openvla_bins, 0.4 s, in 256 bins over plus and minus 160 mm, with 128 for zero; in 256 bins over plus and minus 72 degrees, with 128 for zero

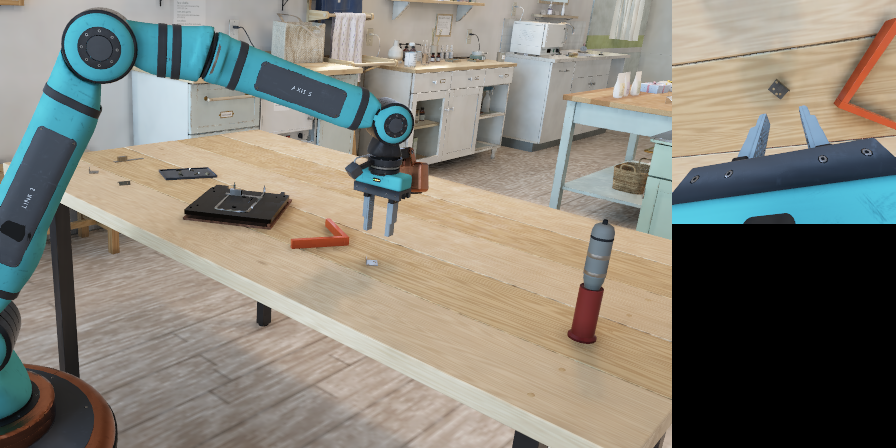R 89 6 1433, -7 94 32, -80 -25 54, 42. Base. Camera 1297, 7 -94 -32

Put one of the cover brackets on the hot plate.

124 135 125 126 158 138 98 128 128 128
